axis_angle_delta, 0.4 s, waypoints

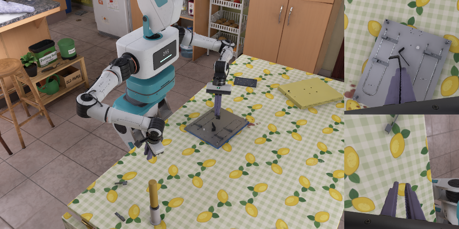R 321 -397 86, -35 14 -93, -85 37 38, 16. L 432 70 83, 14 -27 -95, -94 -35 -4, 1. Base. Camera 1045 -1211 1153, -46 65 -61, 82 57 -2

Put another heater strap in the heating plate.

right position: -2.9 -9.4 -1.5; rotation: -0.85 -0.18 -0.49 21.6
left position: -0.5 1.6 -1.8; rotation: 0.38 0.37 0.85 28.2; gripper: 0.0
base: 0.0 0.0 0.0
